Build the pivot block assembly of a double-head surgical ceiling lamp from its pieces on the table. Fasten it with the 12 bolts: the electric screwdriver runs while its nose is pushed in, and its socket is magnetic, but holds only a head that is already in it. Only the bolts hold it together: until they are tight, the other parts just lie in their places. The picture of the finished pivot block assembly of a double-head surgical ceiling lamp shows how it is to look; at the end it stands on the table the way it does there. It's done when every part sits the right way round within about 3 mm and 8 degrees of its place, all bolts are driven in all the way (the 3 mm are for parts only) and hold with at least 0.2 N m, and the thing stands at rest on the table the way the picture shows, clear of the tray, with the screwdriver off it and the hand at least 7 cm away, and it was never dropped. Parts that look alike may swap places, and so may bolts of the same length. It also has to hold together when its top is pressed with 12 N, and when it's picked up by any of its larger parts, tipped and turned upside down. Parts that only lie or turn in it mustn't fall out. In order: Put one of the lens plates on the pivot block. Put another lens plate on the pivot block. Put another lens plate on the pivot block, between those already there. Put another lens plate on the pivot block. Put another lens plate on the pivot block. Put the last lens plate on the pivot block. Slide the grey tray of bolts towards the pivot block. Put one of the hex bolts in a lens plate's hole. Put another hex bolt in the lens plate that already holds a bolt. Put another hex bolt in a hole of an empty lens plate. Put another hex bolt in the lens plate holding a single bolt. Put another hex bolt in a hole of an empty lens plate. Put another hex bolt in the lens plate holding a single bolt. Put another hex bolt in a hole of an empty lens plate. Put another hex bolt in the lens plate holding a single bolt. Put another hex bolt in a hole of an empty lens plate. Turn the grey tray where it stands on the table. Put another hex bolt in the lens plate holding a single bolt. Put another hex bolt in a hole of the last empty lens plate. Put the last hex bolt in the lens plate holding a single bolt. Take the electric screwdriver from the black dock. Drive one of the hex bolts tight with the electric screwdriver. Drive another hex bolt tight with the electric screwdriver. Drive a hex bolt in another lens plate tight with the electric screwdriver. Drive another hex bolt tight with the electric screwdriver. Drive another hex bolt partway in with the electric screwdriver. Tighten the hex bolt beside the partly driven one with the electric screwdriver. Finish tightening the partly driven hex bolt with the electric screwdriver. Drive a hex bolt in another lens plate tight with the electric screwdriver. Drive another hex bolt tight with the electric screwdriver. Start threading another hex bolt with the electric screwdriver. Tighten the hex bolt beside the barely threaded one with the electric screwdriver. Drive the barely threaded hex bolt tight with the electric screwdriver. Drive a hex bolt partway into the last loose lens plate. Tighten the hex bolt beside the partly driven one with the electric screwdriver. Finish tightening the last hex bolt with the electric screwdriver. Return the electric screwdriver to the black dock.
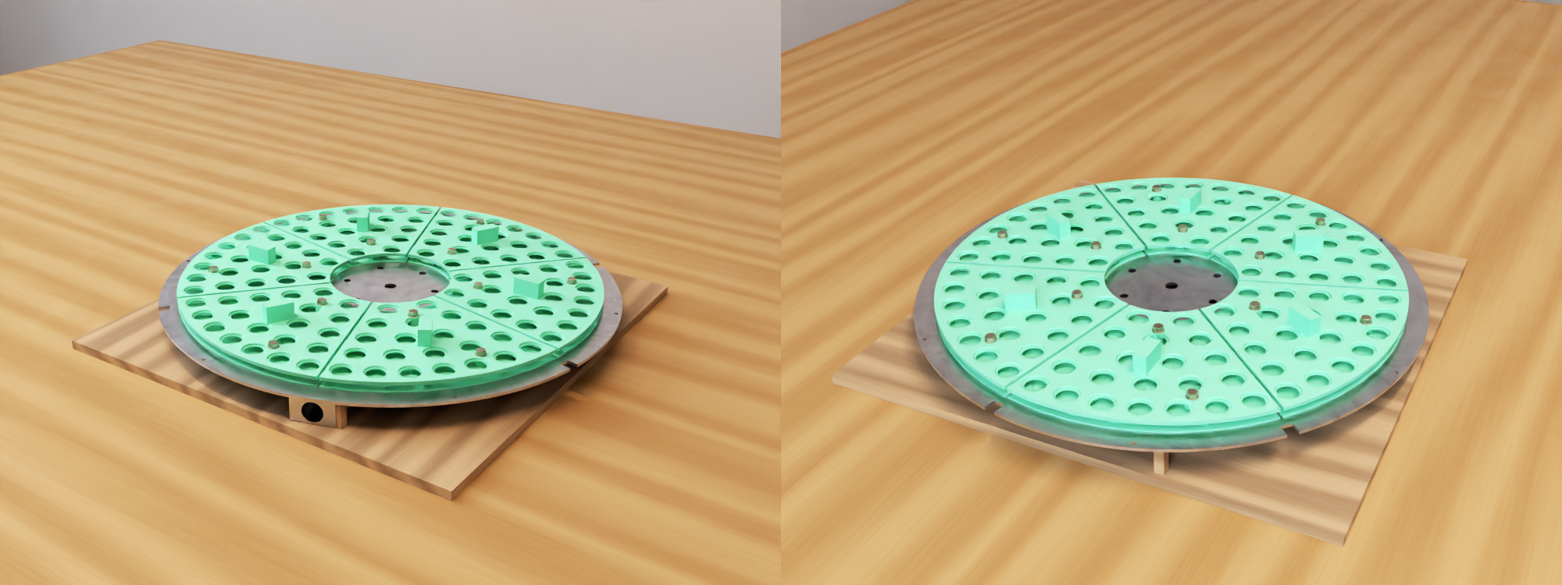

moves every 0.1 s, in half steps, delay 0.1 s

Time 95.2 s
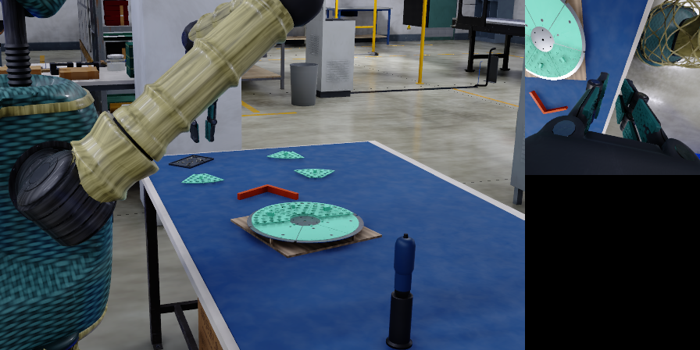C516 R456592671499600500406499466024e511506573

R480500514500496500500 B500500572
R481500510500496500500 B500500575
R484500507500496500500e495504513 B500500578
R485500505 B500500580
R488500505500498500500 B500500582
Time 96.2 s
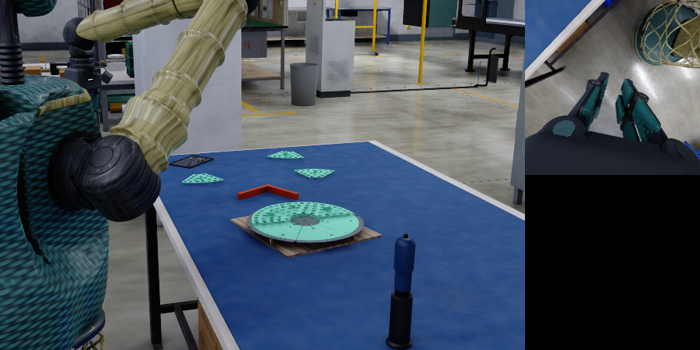C516 R374592698499600500446499416024e476506651

R503500499 B500500582
R504500500 B500500579
R509500501500502500500 B500500577
R511500502 B500500574
R511500502500502500500 B500500569
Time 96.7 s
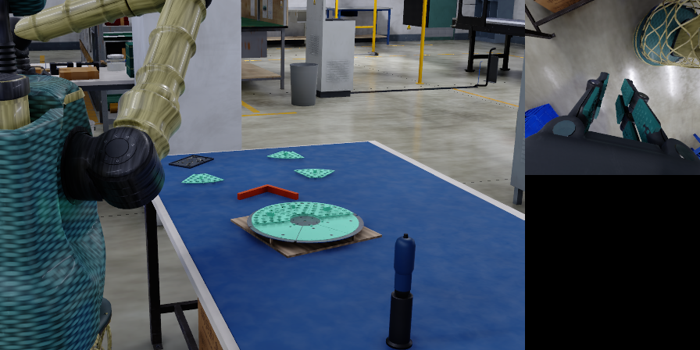C516 R335592692500600499473499404024e448506676

R514500504500504500500e512502500 B500500565
R518500506500504500500 B500500561
R517500507500504500500 B500500555
R518498508500504500500 B500500549
R522498510500504500500 B500500544
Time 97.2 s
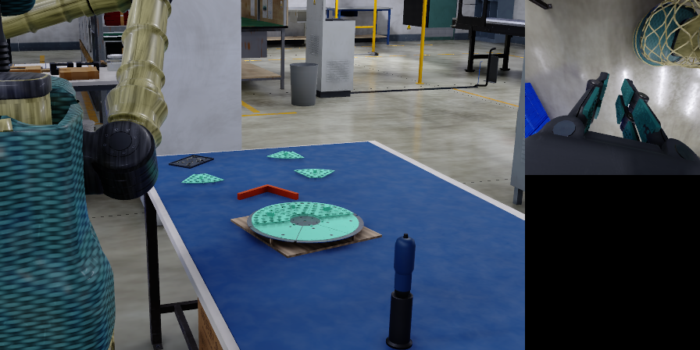C516 R310592681500600499492499400024e425506689

R521500512500506500500e521502503 B500500538
R521500512500506500500 B500500531
R524500514500506500500 B500500524
R526498515500506500500 B500500517
R526498515500506500500 B500500510
